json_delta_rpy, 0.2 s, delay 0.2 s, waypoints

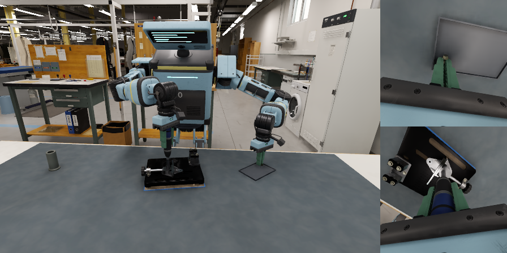R 581 -18 929, 0 0 -100, 86 -50 0, 31. L 427 403 775, 0 0 -100, 60 -80 0, 4. Base. Camera 1337 122 1271, -94 -6 -33, -7 100 1

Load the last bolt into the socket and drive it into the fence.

{"right": {"position": {"x": 0.1, "y": -0.1, "z": -6.0}, "rotation": {"roll": 0.1, "pitch": 0.0, "yaw": 0.1}, "grip": 0.00}, "left": {"position": {"x": 1.0, "y": -0.2, "z": 1.0}, "rotation": {"roll": -0.1, "pitch": 0.1, "yaw": 0.0}, "grip": 0.00}, "base": {"forward": 0.1, "left": -0.1, "turn_left": 0.0}}
